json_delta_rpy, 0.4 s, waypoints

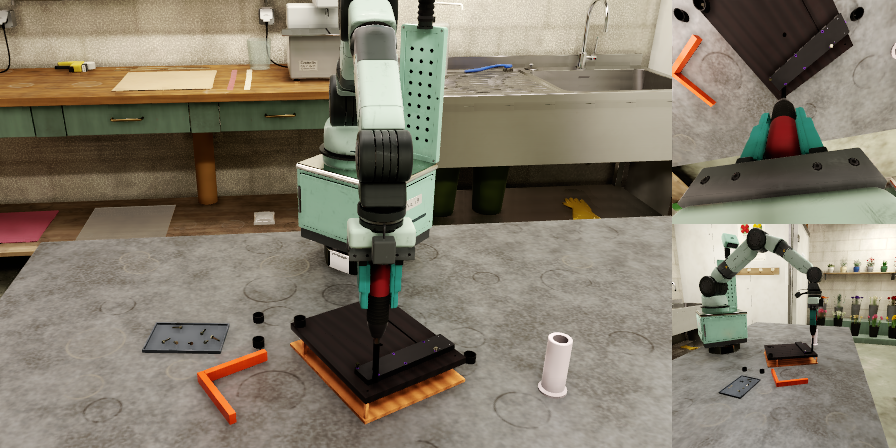R 437 352 213, 1 0 -100, -67 74 -1, 34. Camera 1141 840 712, -71 -58 -40, -63 78 0

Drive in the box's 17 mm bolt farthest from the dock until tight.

{"arm": {"position": {"x": -0.6, "y": -2.4, "z": 1.0}, "rotation": {"roll": -0.1, "pitch": 0.1, "yaw": 0.0}, "grip": 0.25}}
